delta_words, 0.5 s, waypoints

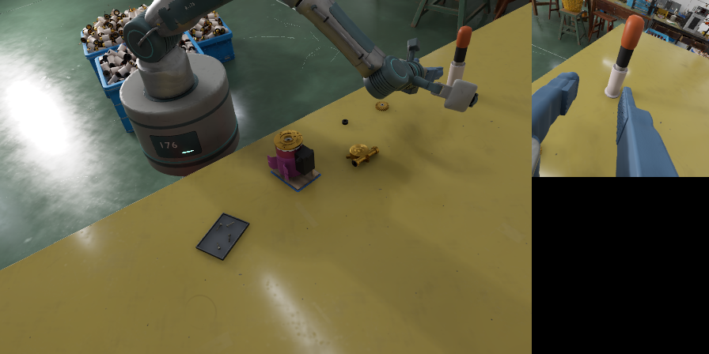R 372 648 980, 68 41 61, 67 -1 -74, 56. Base. Camera 781, -9 71 70, 99 13 0

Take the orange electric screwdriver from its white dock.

R right 70 down 2 away 45 tipaway 3 ccw 3 tipright 3 B500500500
